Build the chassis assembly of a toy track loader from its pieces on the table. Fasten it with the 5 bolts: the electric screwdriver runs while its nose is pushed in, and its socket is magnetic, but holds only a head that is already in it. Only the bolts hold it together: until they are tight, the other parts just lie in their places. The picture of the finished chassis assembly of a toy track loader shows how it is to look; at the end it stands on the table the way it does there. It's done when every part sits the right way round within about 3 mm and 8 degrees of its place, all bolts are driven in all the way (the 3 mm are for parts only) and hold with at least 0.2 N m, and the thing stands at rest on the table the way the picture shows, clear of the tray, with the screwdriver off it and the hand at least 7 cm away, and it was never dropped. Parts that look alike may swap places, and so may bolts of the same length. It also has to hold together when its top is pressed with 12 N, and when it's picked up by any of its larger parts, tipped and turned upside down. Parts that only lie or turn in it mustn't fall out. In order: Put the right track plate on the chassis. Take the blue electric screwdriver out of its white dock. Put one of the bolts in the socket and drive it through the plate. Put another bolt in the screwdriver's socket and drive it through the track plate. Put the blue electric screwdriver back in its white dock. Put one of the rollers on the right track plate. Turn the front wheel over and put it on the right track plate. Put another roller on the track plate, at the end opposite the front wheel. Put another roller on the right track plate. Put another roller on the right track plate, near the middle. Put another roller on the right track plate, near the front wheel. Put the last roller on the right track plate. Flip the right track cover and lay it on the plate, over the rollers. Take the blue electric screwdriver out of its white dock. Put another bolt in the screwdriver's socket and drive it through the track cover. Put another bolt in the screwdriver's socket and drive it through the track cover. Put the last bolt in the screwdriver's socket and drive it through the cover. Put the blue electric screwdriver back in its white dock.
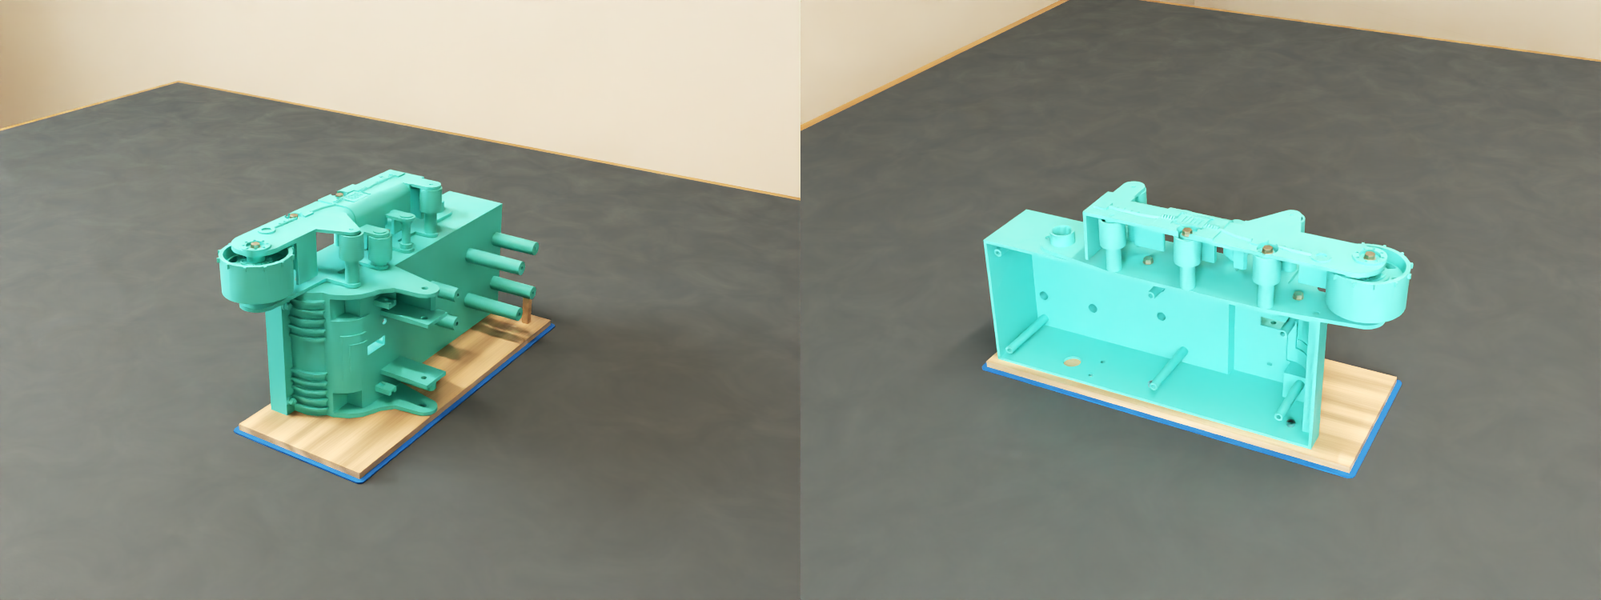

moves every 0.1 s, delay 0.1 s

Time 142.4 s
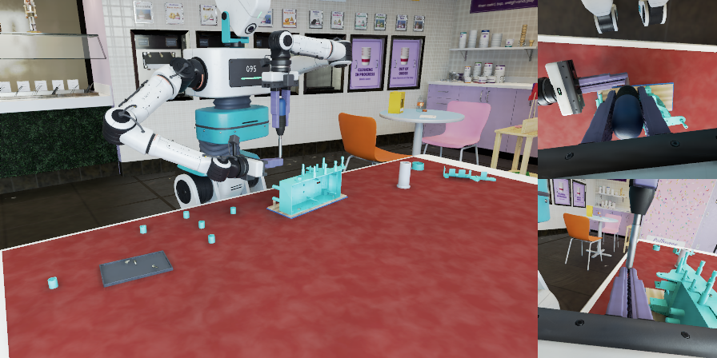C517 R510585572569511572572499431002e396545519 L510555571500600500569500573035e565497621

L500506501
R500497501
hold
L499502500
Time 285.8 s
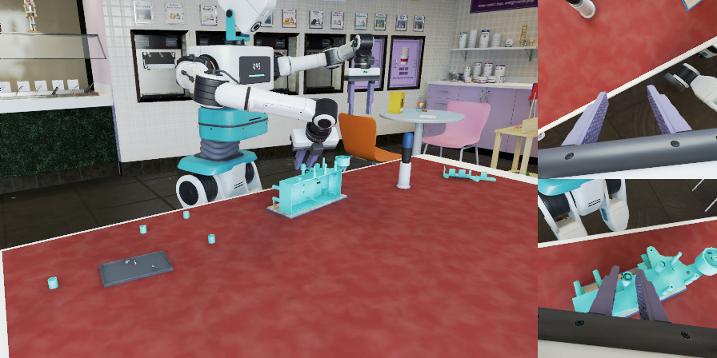C517 R527582548485571569598500522031e463520506 L590554637500600500403500475066e572501709

hold
hold
R500499500
R500497499
R501493497
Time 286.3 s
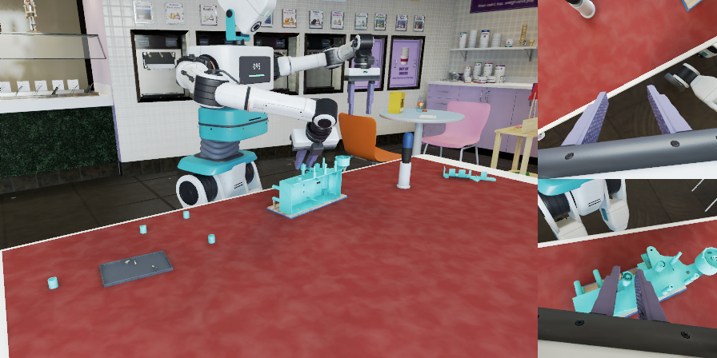C517 R527582548485571569598500522025e463520506 L590554637500600500403500475066e572501709

R501488493
R501484489
R502478483
R500474479
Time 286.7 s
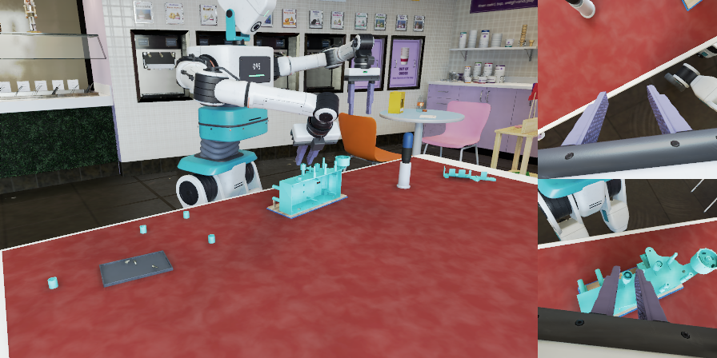C517 R527577545485571569598500522025e463518506 L590554637500600500403500475066e572501709

R495478477500498500500
R488486477499496500515
R476497481499494500500e490494496
R466507484499492500500 Le500500500
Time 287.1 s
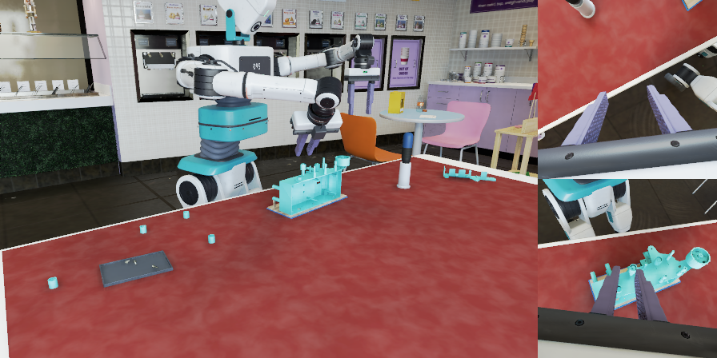C517 R525568535483572568597500524025e463514506 L590554637500600500403500475066e572501709

R457518489499491500500e474502493
R452524493499490500500 Le500502499
R451524494499489500500e468504494
R449525493499489501500
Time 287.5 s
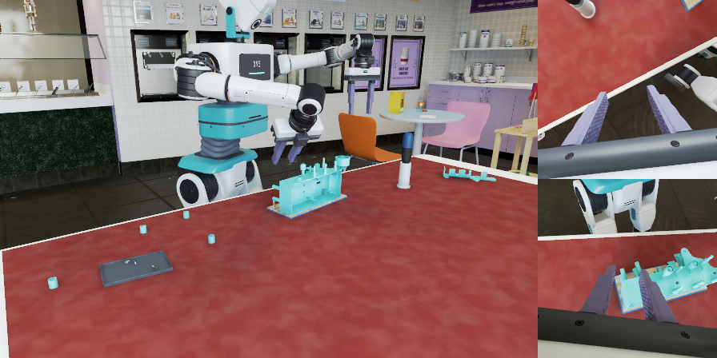C517 R507574529475573564593499537040e451515502 L590554637500600499403500475066e572500709

R450521493500489500500
R448523494500489501500
R450524495500489501500
R451524495500489501500
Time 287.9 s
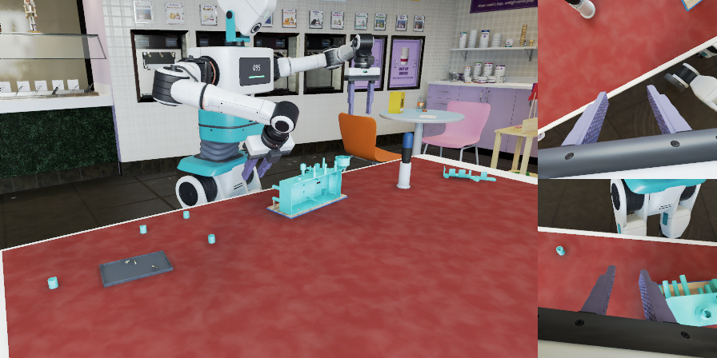C517 R484585526465573558585500552040e437517501 L590554637500600499403500475066e572501708

R451525494500489501500e475501503
R451525494501489501500
R451524494501489501500
R453523494500490501500
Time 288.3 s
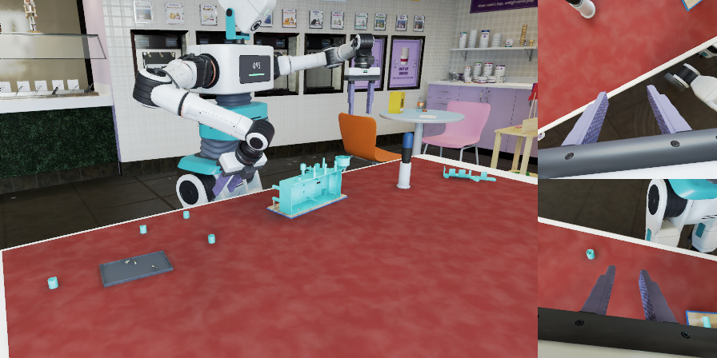C517 R462596524454572552575500566040e425518502 L590554637500600500403500475066e572500709

R460519494500492500500
R468514495501493500500
R479510496500495501500
R487506497500497501500
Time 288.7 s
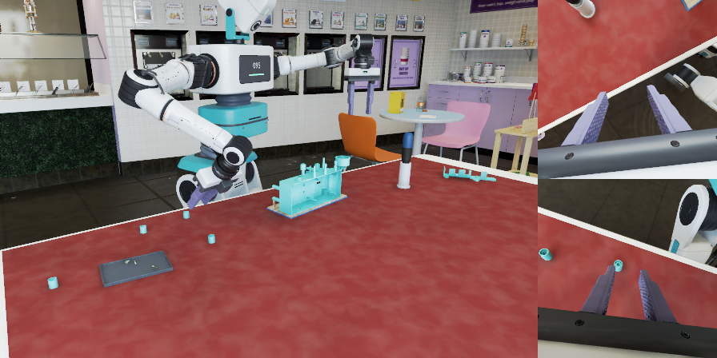C517 R444605521448571547566500575040e416519504 L590554637500600500403500475066e572500709

R494503498
hold
hold
hold
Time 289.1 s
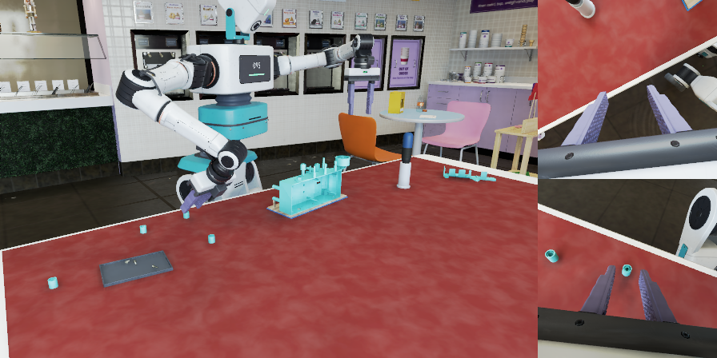C517 R441607520446571545564500577040e415519504 L590554637500600500403500475066e572500709

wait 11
R499501501500500500492
R497503503
R494507505
R491510506
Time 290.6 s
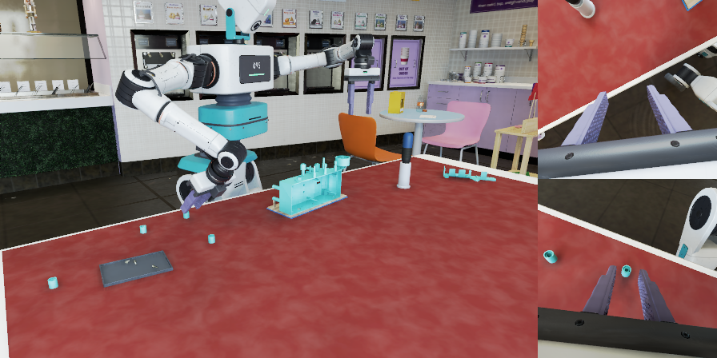C517 R441607521446571545564500577037e415519504 L590554637500600500403500475066e572500709

R490511507
R491510507
R493508505
R496506503
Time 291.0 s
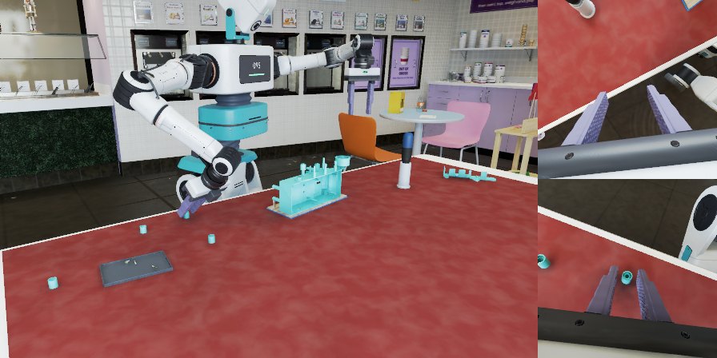C517 R436612524446571545564500577032e414520505 L590554637500600500403500475066e572500709

hold
R500501501
R500501500500500500468
hold
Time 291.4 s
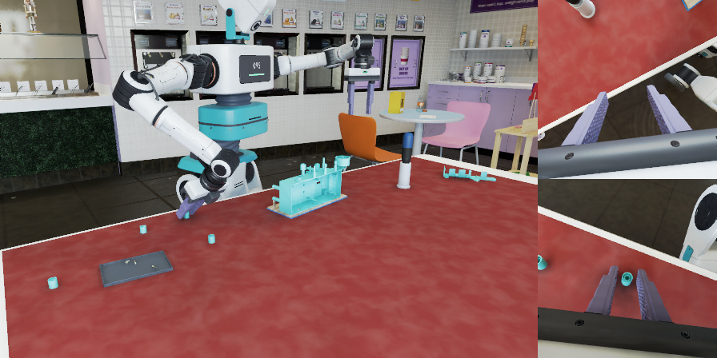C517 R435613524446571545564500577032e413520505 L590554637500600500403500475066e572500709

hold
hold
hold
hold
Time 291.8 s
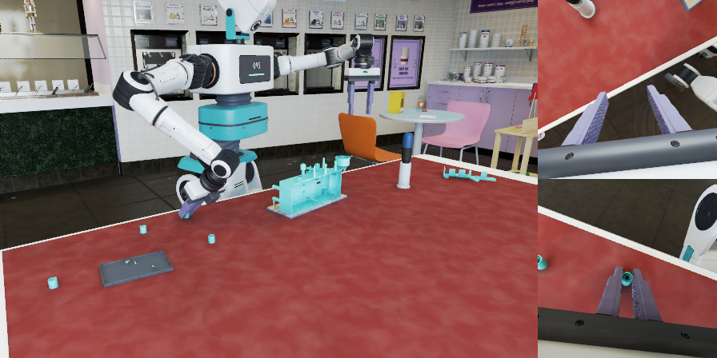C517 R435614524446571545564500577016e413520505 L590554637500600500403500475066e572500709

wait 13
R500498500
R500495500
R502491500
R505486501500501500500
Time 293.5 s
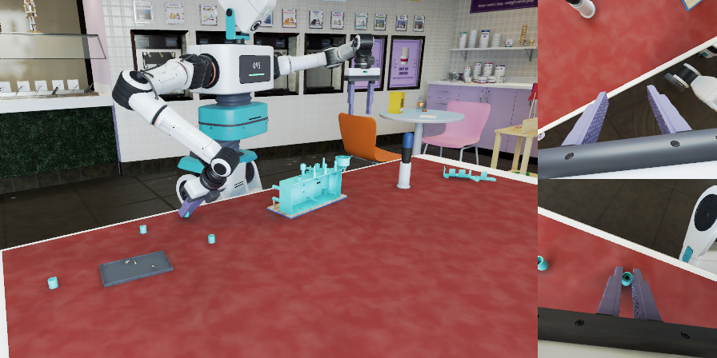C517 R435612524446571545564500577016e413520505 L590554637500600500403500475066e572500709

R511483502499502500500
R518481503498503499500
R527480505498505499500
R536481507498507499500
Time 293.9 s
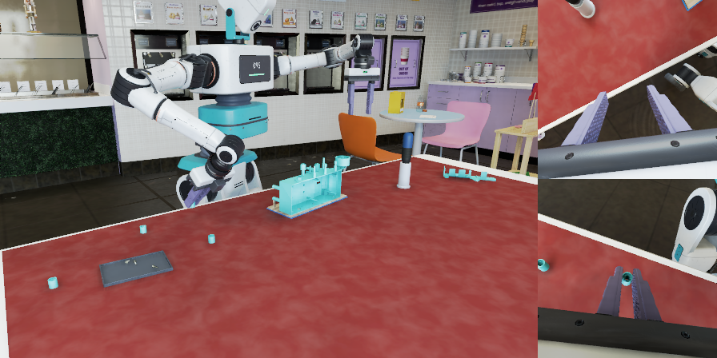C517 R442604525449573545567501574016e412518505 L590554637500600500403500475066e572500709

R545483508497508498500
R549484509497509498500e525498493
R551485509497509498500
R552485509496510498500
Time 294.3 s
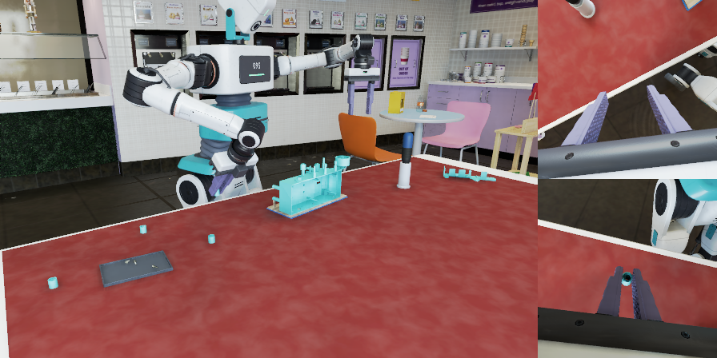C517 R462597529456576548576503565016e420518503 L590554637500600500403500475066e572500709

R551485509496510498500
R551484508497510497500
R551483508498510497500
R552484508497510498500e531494499
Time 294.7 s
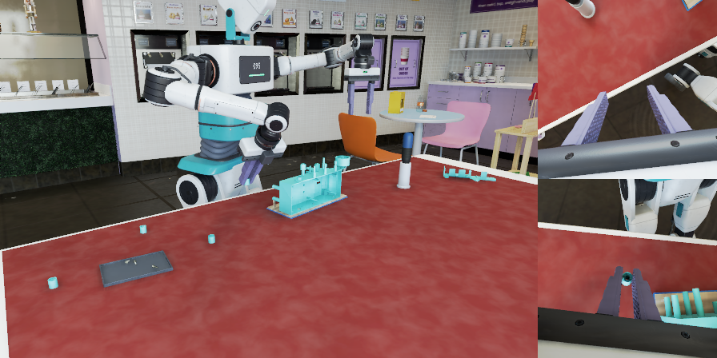C517 R485589533466580550585503553016e433517501 L590554637500600500403500475066e572500709

R553484508497510498500
R554482508498510497500
R553482509498510497500
R550483509498510498500
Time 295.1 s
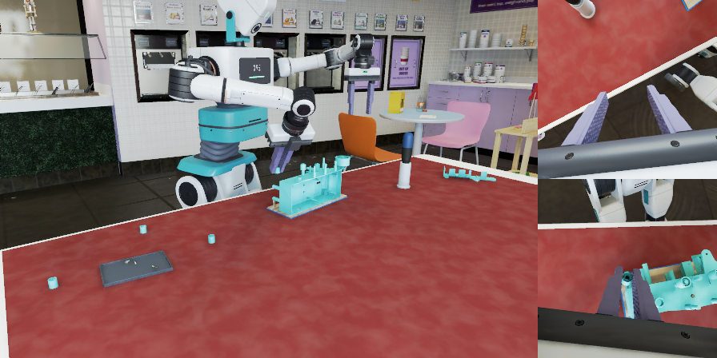C517 R505583537475582551591503541016e448515502 L590554637500600500403500475066e572501708

R547486508498510498500
R541491507498509498500
R533494505499507498500
R526497504499505498500
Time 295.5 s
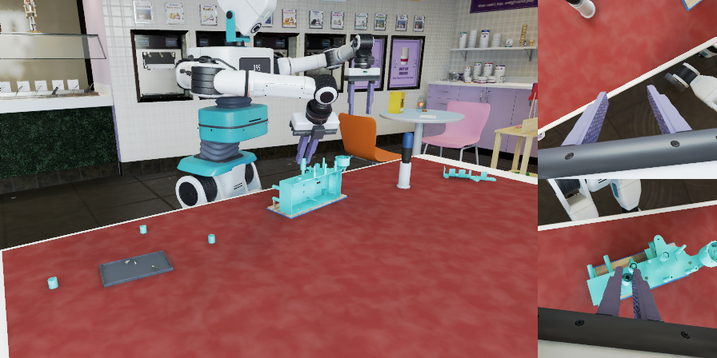C517 R528576541485584551597502526016e462514505 L590554637500600500403500475066e572501708

R517499503499503498500
R509501501500502499500
R504502500
hold
